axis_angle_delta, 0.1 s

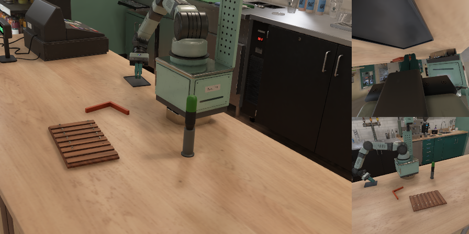R -5 -437 49, 44 66 -60, -83 56 0, 6. Camera 1018 1282 736, -54 -73 -41, -82 57 6

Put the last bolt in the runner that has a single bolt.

position: 4.9 2.2 0.5; rotation: -0.78 0.54 0.33 5.6; gripper: 0.0
